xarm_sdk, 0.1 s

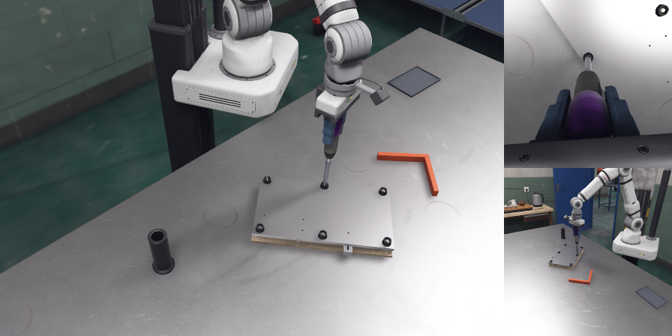R 369 -337 961, 0 1 -100, -30 -95 -1, 34. Base. Camera 449 -1152 1651, -22 67 -71, 95 31 0
arm.set_servo_cartesian([368.7, -337.3, 960.7, -179.7, 0.2, -17.7])
arm.set_gripper_position(263)
base.move(0.0, 0.0, 0.0)

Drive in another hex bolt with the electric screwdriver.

arm.set_servo_cartesian([368.8, -337.3, 963.1, -180.0, 0.3, -17.7])
arm.set_gripper_position(3)
base.move(-0.1, 0.0, 0.0)
